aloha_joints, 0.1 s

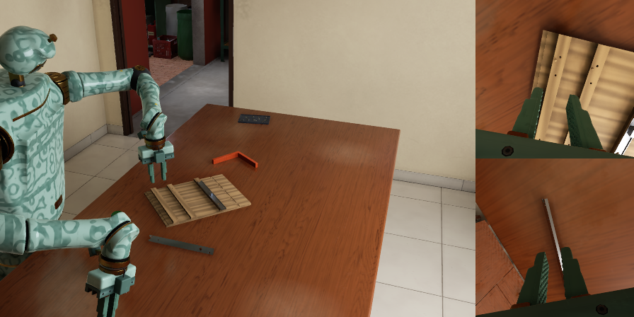R joints 94 70 -99 99 112 -111 -83, 444 -469 80, -16 -28 -95, 47 82 -32, 17. L joints 99 44 -101 117 111 -95 43, 439 173 94, 0 0 -100, 87 50 0, 30. Torso joints 259. Base. Camera 792 -1332 937, -5 89 -45, 100 6 1
[1.720, 0.765, -1.771, 2.044, 1.931, -1.653, 0.747, 0.27, 1.643, 1.220, -1.734, 1.725, 1.951, -1.937, -1.452, 0.16, 0.259, 0.000, 0.000, 0.000]

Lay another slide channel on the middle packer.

[1.720, 0.766, -1.770, 2.044, 1.931, -1.653, 0.746, 0.27, 1.594, 1.222, -1.735, 1.710, 1.895, -1.873, -1.487, 0.16, 0.259, 0.000, 0.000, 0.000]
